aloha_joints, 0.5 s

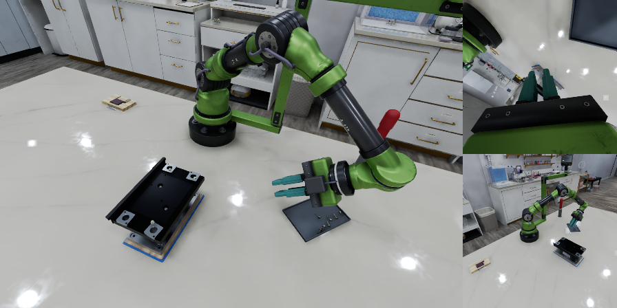R joints -53 52 17 77 -78 132 62, 235 291 92, 0 -79 -61, 56 51 -66, 16. Camera 607 294 500, -70 -25 -67, -38 92 6
[-0.918, 0.901, 0.298, 1.344, -1.363, 2.296, 1.084, 0.17]

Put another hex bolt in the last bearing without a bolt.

[-0.929, 0.952, 0.291, 1.222, -1.261, 2.295, 1.436, 0.17]
